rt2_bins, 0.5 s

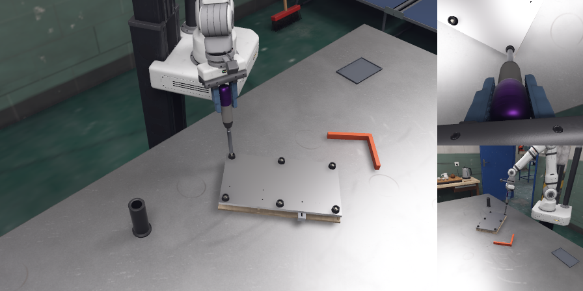R 206 -347 961, 15 -10 -98, -74 -67 -4, 34. Base. Camera 449 -1152 1651, -22 67 -71, 95 31 0

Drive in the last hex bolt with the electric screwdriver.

0 127 128 124 127 126 128 254 128 128 128
